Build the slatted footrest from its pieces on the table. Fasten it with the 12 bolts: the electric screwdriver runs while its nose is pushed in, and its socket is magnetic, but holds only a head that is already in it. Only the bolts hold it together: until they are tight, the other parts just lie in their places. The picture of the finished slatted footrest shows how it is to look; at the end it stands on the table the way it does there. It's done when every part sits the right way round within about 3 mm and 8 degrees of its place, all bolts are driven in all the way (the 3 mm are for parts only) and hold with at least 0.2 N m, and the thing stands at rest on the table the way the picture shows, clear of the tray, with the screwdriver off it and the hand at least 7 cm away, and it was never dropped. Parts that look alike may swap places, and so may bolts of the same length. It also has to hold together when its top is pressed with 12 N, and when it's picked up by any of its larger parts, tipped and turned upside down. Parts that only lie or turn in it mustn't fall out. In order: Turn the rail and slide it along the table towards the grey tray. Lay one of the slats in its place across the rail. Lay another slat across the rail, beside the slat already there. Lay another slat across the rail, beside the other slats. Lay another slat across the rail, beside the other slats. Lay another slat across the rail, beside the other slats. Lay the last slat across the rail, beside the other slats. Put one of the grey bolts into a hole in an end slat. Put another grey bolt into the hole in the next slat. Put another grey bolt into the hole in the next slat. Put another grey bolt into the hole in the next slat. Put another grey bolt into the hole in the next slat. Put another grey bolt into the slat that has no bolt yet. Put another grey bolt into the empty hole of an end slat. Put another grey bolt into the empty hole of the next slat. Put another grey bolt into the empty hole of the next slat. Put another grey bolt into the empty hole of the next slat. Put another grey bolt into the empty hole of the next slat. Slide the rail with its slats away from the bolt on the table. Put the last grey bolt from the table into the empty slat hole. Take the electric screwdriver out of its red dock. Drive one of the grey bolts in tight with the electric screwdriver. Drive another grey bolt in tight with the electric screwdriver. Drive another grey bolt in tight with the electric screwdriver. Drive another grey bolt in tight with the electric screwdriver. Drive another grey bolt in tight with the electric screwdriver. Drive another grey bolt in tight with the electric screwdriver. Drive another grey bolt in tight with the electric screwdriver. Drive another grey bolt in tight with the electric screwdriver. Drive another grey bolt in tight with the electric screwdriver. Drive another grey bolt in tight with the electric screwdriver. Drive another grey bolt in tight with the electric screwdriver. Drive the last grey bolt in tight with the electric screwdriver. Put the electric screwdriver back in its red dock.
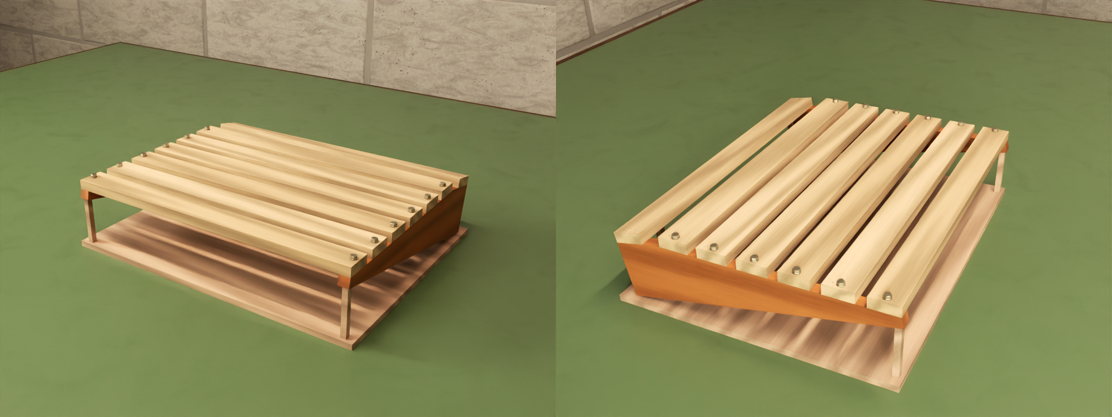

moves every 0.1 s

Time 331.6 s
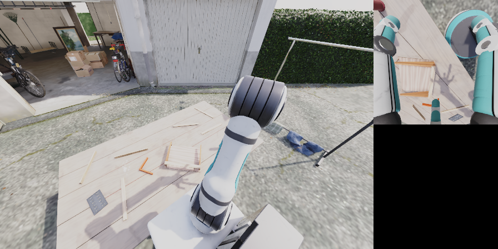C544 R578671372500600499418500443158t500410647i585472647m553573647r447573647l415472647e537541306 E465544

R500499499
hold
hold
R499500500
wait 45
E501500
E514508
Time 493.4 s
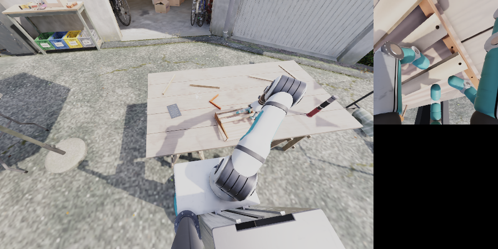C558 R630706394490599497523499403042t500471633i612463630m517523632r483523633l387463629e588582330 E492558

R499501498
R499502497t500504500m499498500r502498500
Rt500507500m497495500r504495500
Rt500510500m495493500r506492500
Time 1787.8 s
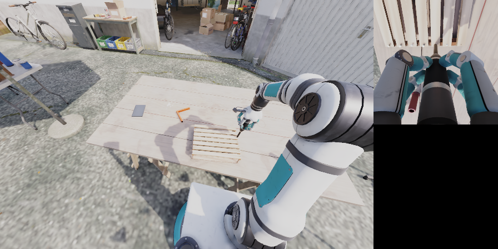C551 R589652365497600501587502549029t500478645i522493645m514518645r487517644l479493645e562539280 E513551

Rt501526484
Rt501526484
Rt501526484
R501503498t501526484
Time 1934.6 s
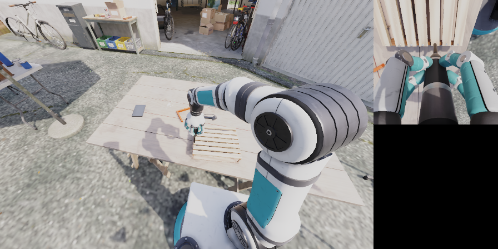C551 R512652356502600498413500451029t500478645i522493645m513518645r487518644l479494645e540537275 E513551

Rt503527482
Rt503527482
R501503499t503527482
Rt503527482
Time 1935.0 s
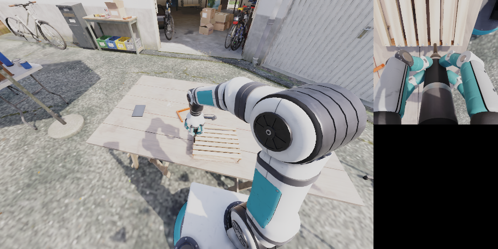C551 R512652356502600498413501451029t500478645i522493645m513518645r487518644l479493645e540537275 E513551

R501503499t503527482
Rt503527482
R501503499t503527482
Rt503527482
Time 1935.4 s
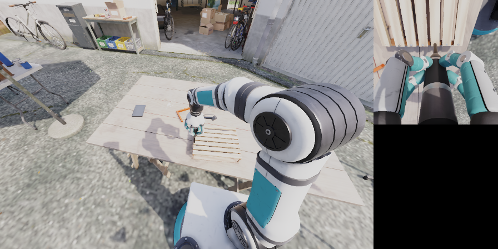C551 R512653356502600498413501451029t500478645i522493645m513518645r487518644l479493645e540537275 E513551

R501503499t503527482
Rt503527482
Rt503527482
Rt503527482
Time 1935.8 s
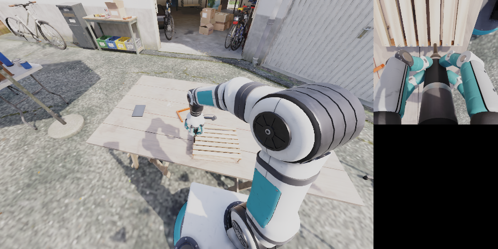C551 R512653356502600498413500451029t500478645i522493645m513518645r487518644l479493645e540537276 E513551

Rt503527482
Rt503527482
Rt503527482
Rt503527482
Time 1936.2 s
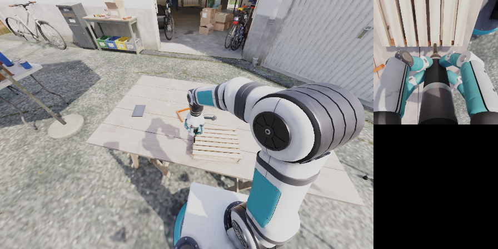C551 R512653356502600498413500451029t500478645i522493645m513518645r487518644l479493645e540537276 E513551

Rt503527482
Rt503527482
Rt503527482i465520470m477468469r519470473l531505479
Rt503527482m474470469r516468474l531501480
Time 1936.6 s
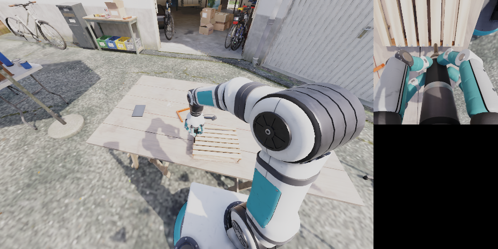C552 R512653356502600498413501450030t500478645i521488645m521513644r495521643l480500644e540537275 E513551

Rt503527482i466526469m469471465r511466473l531495480
Rt504527482m469471466l532495479
Rt504527482i465525467
Rt504528481i462523463m472469465l533499478
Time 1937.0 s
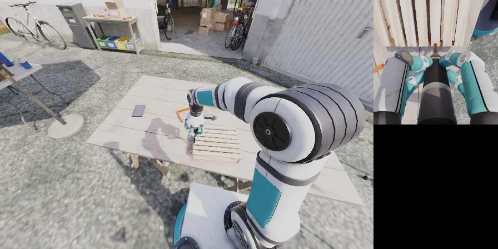C551 R512653356502600498413501451029t500477645i522494645m512518644r486517644l479492645e540537275 E513551

Rt503528482i462519465m477466465l533505478
Rt503527482i463517466r524472473l533509478
R501500499t503527482i464514467m483464466r527474472l533513477
R500495499t503527482r528474472
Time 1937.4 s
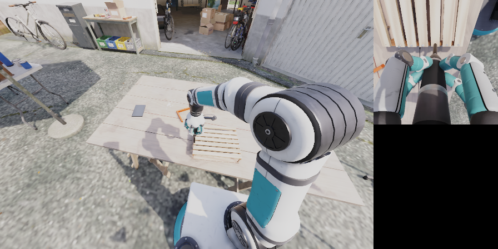C551 R512653356502600498413501451029t500478645i519497644m507520643r480515644l477489645e540537275 E513551

R500494498t503527482i464513467m484463466r529474472l533514476
R500495498t503527482r529474472
R499495496502500499500t503527482i464513468l533514476
R497495493504500498500t502527482r529474472l533514476
